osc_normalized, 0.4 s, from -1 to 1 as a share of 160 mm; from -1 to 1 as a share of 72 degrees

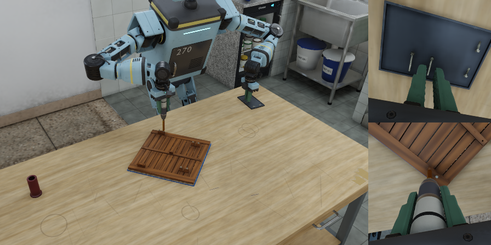R 333 -322 171, 1 0 -100, 2 -100 0, 31. L 306 276 29, 0 0 -100, 100 -10 0, 12. Base. Camera 1628 -1096 1143, -67 47 -57, 56 83 3

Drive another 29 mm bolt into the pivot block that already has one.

[-0.006, -0.004, -0.019, 0.000, 0.000, 0.000, 0.97, 0.000, 0.000, 0.000, 0.000, 0.000, 0.000, 0.79, 0.000, 0.000, 0.000]
